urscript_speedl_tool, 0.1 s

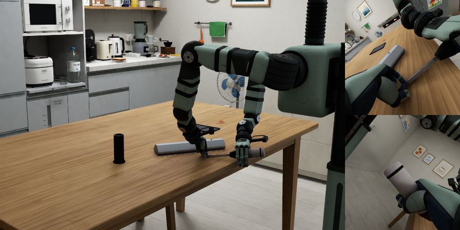R 290 572 1623, 0 85 -52, -32 -50 -81, 0, tips 14 43 99, 18 45 104, 4 34 99, -10 39 99. L 140 566 1689, 30 95 -5, -19 1 -98, 0, tips 13 -34 90, 16 -45 92, 5 -38 53, -8 -36 48. Base. Camera 1326, 0 23 97, 100 -1 0

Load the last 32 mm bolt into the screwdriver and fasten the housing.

speedl(in_tool([0.000, 0.000, 0.000, 0.00, 0.00, 0.00]), a=5) # right
rq_move(255) # right
set_thumb([0.000, 0.000, 0.000]) # right
set_index([0.000, 0.000, 0.000]) # right
set_middle([0.000, 0.000, 0.000]) # right
set_ring([0.000, 0.000, 0.000]) # right
speedl(in_tool([0.000, 0.000, 0.000, 0.00, 0.00, 0.00]), a=5) # left
rq_move(255) # left
set_thumb([0.003, 0.011, 0.001]) # left
set_index([0.000, 0.000, 0.000]) # left
set_middle([0.000, 0.000, 0.000]) # left
set_ring([0.000, 0.000, 0.000]) # left
set_base([0.000, 0.000, 0.00])
